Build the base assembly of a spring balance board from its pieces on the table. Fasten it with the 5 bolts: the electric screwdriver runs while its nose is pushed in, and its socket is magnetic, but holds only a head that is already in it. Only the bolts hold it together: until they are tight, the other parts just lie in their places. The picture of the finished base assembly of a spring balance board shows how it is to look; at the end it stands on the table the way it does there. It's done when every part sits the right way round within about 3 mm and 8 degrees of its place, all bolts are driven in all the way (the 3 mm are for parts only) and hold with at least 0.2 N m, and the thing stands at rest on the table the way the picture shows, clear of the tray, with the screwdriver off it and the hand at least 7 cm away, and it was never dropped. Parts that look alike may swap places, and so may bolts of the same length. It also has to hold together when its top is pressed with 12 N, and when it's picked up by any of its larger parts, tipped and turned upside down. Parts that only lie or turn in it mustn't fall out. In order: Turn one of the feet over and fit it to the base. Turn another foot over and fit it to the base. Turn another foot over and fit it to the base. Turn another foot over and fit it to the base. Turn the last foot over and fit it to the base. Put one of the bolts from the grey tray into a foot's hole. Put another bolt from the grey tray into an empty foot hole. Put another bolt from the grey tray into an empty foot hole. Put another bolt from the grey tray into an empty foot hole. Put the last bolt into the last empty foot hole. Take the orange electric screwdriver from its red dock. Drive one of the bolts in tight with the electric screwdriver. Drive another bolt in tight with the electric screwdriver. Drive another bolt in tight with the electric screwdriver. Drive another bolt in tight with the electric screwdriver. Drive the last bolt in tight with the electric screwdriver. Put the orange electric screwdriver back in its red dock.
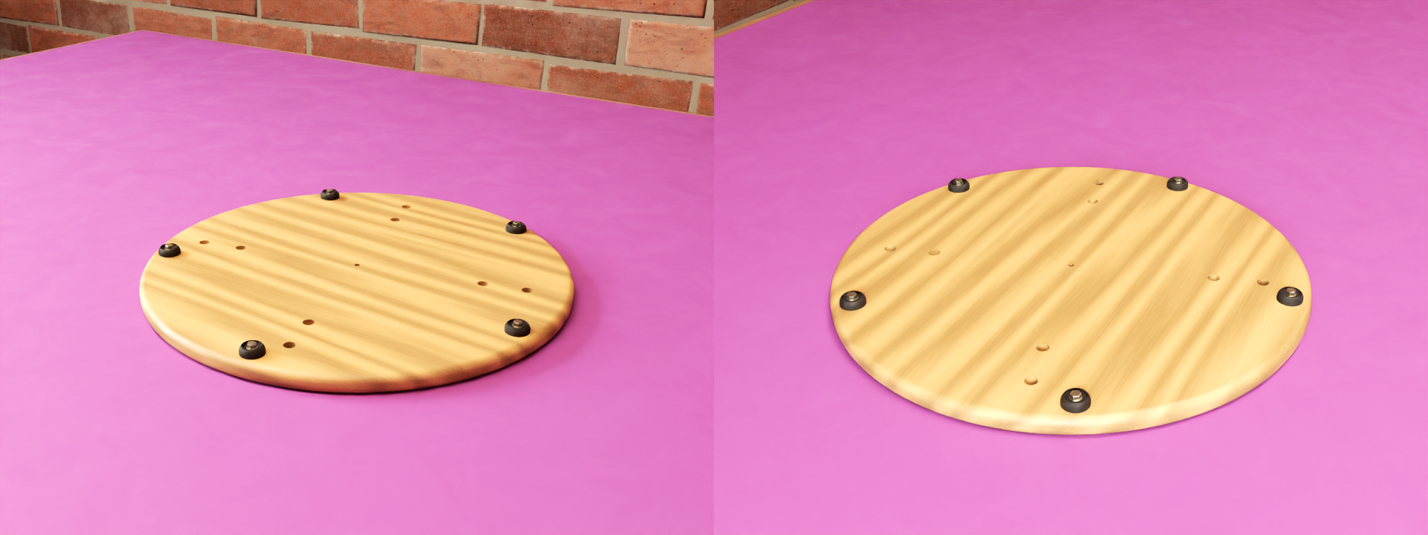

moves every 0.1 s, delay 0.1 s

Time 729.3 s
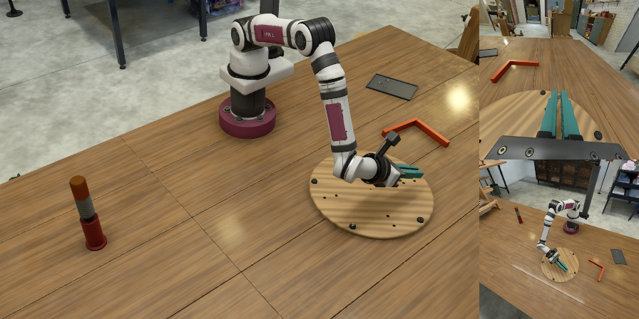C542 R608698455584541536540500408006

R493516470503510491500
R496515481501507495500
R500511492500503498500
R501507498
R501503500
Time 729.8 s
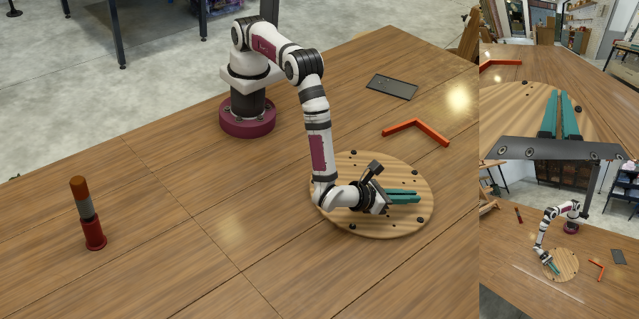C542 R606704443592530526528499404006

hold
hold
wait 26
R500500499
R501500497
R502500491
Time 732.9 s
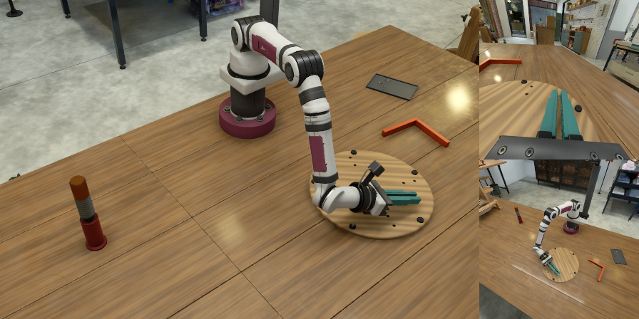C542 R606705443592530526528499404006

R502500485500501500500
R502501479
R503503477
R503504482
R502504489
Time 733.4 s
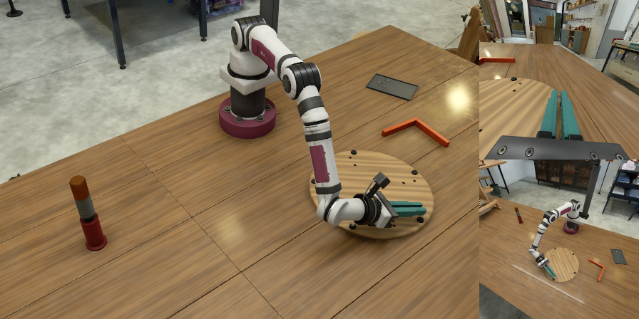C542 R607706434592530527528500404006

R501504495
R501504498
hold
R500501500
hold
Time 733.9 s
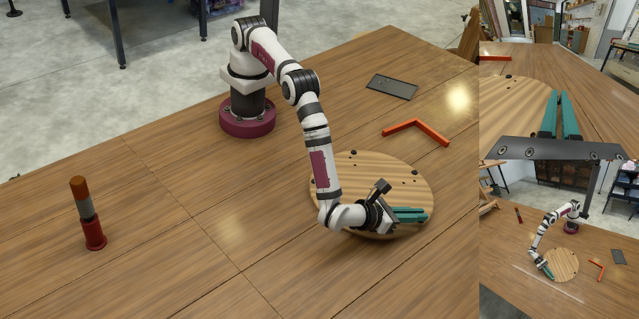C542 R607707432592530526527500404006

hold
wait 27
R500501500
hold
R500502500
R500503500
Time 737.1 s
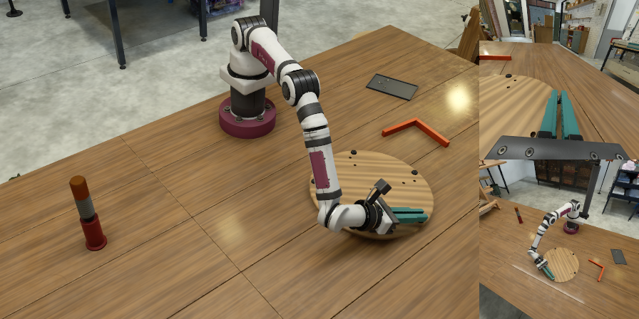C542 R607708432592530526527500404006

hold
R500502500
hold
hold
hold
hold
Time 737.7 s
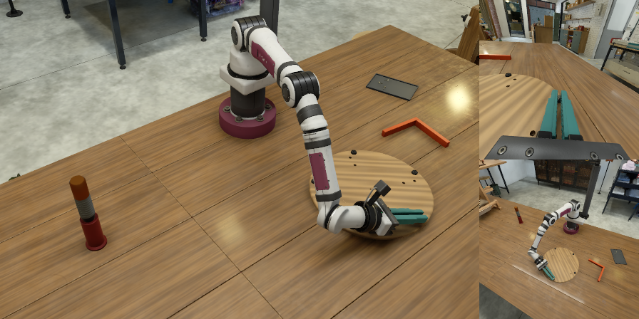C542 R607709432592530526527500404006

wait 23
R500500501
R501500501
R501500501
hold
R500500501
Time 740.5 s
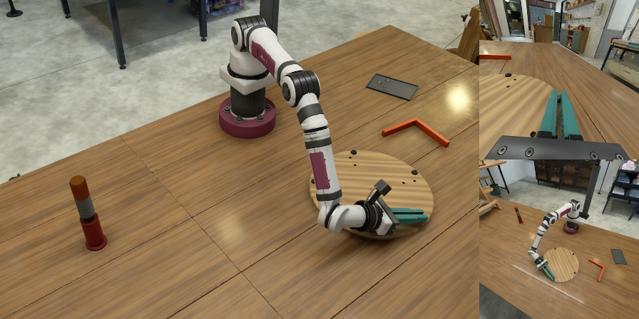C542 R607709432592530526527500404006

hold
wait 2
R500501499
hold
hold
R499501500500500500500
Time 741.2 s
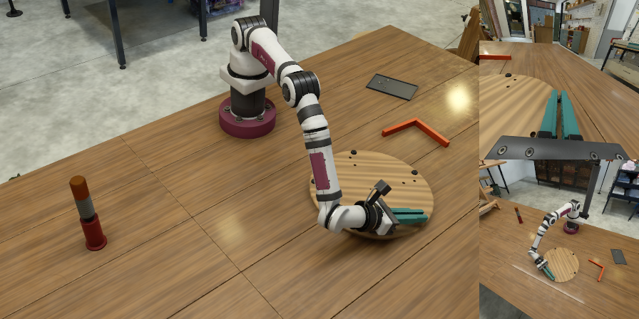C542 R607709432592530526527500404006

hold
R500501500
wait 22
R500500500500500500514
R500500500500500500508
hold
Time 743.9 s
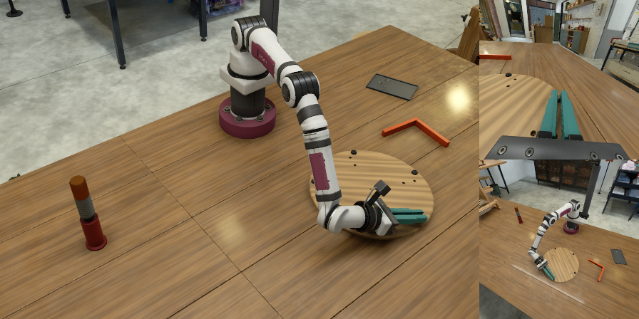C542 R607709432592530526527500404006

hold
hold
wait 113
R500499500
R500496501
R501490505500499501500
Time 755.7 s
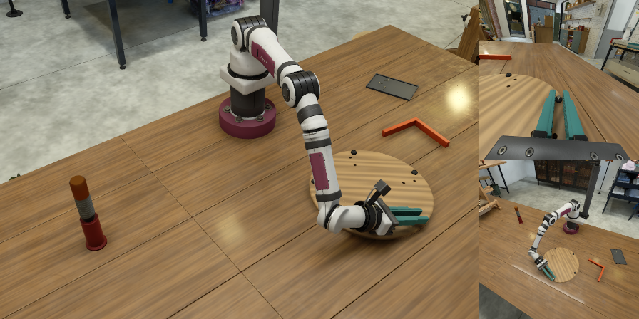C542 R607708432592530526527500404014

R502486512499498503500
R502483523498497506500
R503483533497495509500
R504486542497493510500
R505489548496492512500
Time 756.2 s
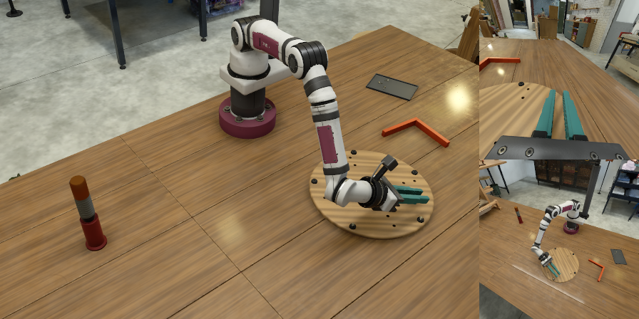C542 R609701443587540529532499405014

R505491551495492513500
R504491553495491513500
R503492554495491513500
R503494554494491513500
R503496553494491513500
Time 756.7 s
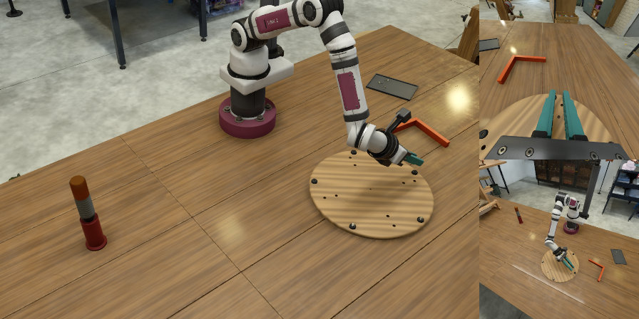C542 R612696471571561534544499410014

R504497552494491512512
R504497553493491512500
R503498554493492512500
R503499554493492512500
R504501552492492511500
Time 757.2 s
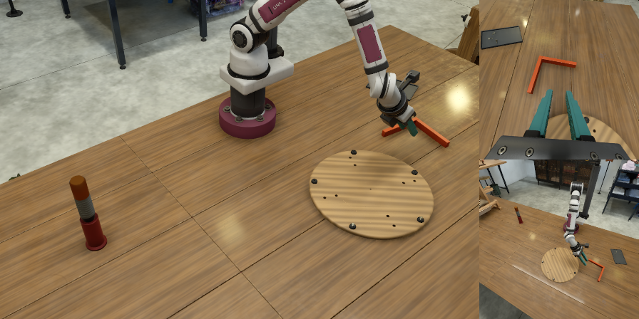C542 R614695499550580534556499417026

R505502551492492511500
R505501551492492510500
R505501550492492510500
R505501549492492510500
R506502550492492509500
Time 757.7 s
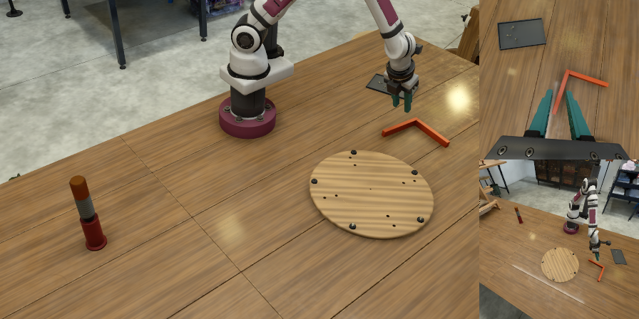C542 R617696525529592525568499426026

R506504551491493509500
R506506550491493509500
R506507550491492508500
R505508550491492508500
R504509550491493508500
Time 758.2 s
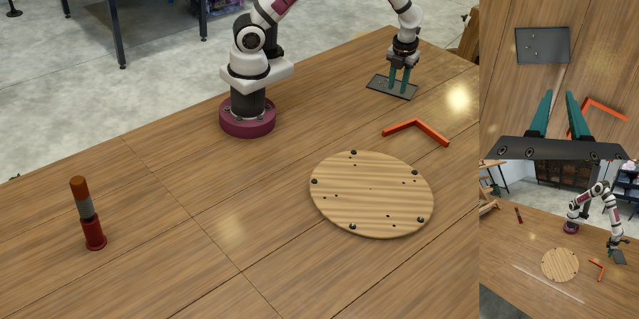C542 R621699552510599510577499436026

R503510549491493507500
R502512546491493506500
R502517541492494506500
R502519533494495505500
R501517521496497503500
